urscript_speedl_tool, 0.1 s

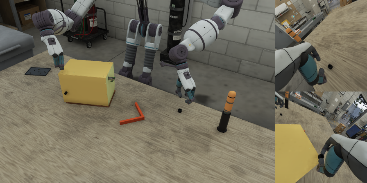R -403 630 1089, 1 100 0, 41 0 -91, 7, tips 25 37 133, 27 73 135, 9 56 78. L 251 787 1019, 0 100 0, -49 0 87, 20, tips 24 -30 133, 25 -87 135, 8 -54 93. Base. Camera 856, 0 58 81, 100 0 0

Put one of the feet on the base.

speedl(in_tool([-0.012, 0.008, 0.070, 0.02, -0.03, 0.00]), a=5) # right
rq_move(255) # right
set_thumb([0.000, 0.000, 0.000]) # right
set_index([0.000, 0.000, 0.000]) # right
set_middle([0.000, 0.000, 0.000]) # right
speedl(in_tool([0.000, 0.000, 0.000, 0.00, 0.00, 0.00]), a=5) # left
rq_move(211) # left
set_thumb([0.000, 0.000, 0.000]) # left
set_index([0.000, 0.000, 0.000]) # left
set_middle([0.000, 0.000, 0.000]) # left
set_base([0.000, 0.000, 0.00])
